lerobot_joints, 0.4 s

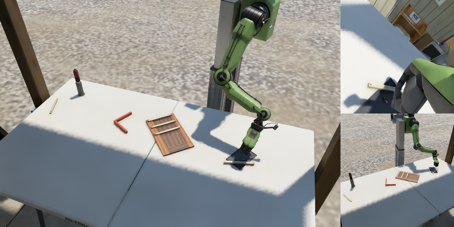R joints -11 41 84 -81 87, 307 -548 62, -18 -7 -98, 9 -99 6, 0, tips 18 39 106, 19 52 108, 7 43 69, -10 41 61. Torso joints 820. Base. Camera 594 -1592 1197, -46 61 -65, 80 59 -1
{"j1.pos": -10.8, "j2.pos": 41.0, "j3.pos": 83.9, "j4.pos": -80.6, "j5.pos": 86.7, "grip.pos": 0, "thumb_x.pos": 18.0, "thumb_y.pos": 38.6, "thumb_z.pos": 106.1, "index_x.pos": 19.1, "index_y.pos": 51.5, "index_z.pos": 107.9, "middle_x.pos": 6.7, "middle_y.pos": 43.5, "middle_z.pos": 68.6, "ring_x.pos": -10.1, "ring_y.pos": 41.2, "ring_z.pos": 61.0, "t1.pos": 820.4, "forward.pos": 0.0, "left.pos": 0.0, "turn_left.pos": 0.0}

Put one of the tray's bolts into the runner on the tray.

{"j1.pos": -4.8, "j2.pos": 39.4, "j3.pos": 79.6, "j4.pos": -78.7, "j5.pos": 66.1, "grip.pos": 0, "thumb_x.pos": 17.7, "thumb_y.pos": 40.0, "thumb_z.pos": 105.4, "index_x.pos": 19.0, "index_y.pos": 50.0, "index_z.pos": 106.3, "middle_x.pos": 6.7, "middle_y.pos": 43.4, "middle_z.pos": 68.7, "ring_x.pos": -10.0, "ring_y.pos": 40.7, "ring_z.pos": 61.8, "t1.pos": 820.4, "forward.pos": 0.0, "left.pos": 0.0, "turn_left.pos": 0.0}
